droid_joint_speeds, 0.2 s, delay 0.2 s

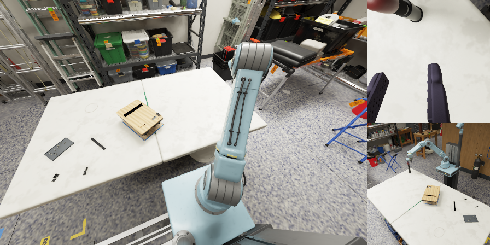R joints 33 39 -4 84 -43 67 -96, 492 -403 274, -20 -34 -92, -83 56 -3, 46. Torso joints 551. Base. Camera 11 159 772, 59 -21 -78, -34 -94 0

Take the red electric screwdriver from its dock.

[0.22, 0.15, -0.05, -0.36, -0.10, 0.06, -0.44, 0.36, 0.000, 0.000, 0.000, 0.00]
